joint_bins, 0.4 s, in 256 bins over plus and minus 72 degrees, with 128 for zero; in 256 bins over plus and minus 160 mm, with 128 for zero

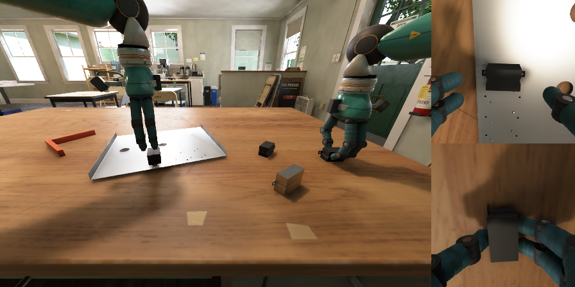R joints 82 68 -61 87 -97 83 36, 553 -311 26, 0 -1 -100, -100 -3 0, 21, tips 0 -19 145, 12 19 146, -12 19 146. L joints 103 58 -78 94 -89 82 78, 536 158 76, -1 0 -100, 95 32 -1, 79, tips 0 49 146, 12 -47 147, -12 -47 147. Torso joints 407. Base. Head 0 24. Camera 191 0 209, 91 0 -41, 0 -100 0

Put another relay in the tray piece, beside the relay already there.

130 129 130 129 131 132 130 13 128 128 128 128 128 128 128 128 128 128 128 128 128 128 128 128 160 128 128 128 128 128 128 128 128 128 128 128 128 128 128 128
